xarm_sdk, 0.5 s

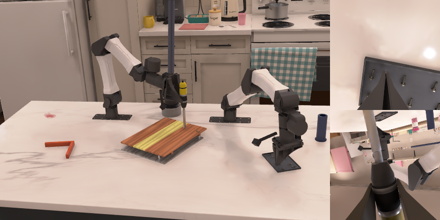R 254 105 937, 43 89 -18, -90 44 1, 32. L 511 506 786, 0 8 -100, -92 -38 -3, 1. Camera 2036 417 1634, -90 -20 -38, -19 98 -6
right.set_servo_cartesian([253.7, 104.8, 937.4, 178.3, 79.8, -117.6])
right.set_gripper_position(361)
left.set_servo_cartesian([510.8, 506.0, 786.0, -178.3, 4.2, -67.3])
left.set_gripper_position(17)

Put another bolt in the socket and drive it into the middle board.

right.set_servo_cartesian([253.9, 104.4, 934.7, 178.3, 79.8, -117.6])
right.set_gripper_position(310)
left.set_servo_cartesian([549.1, 458.9, 796.6, -168.6, -1.0, -81.5])
left.set_gripper_position(0)
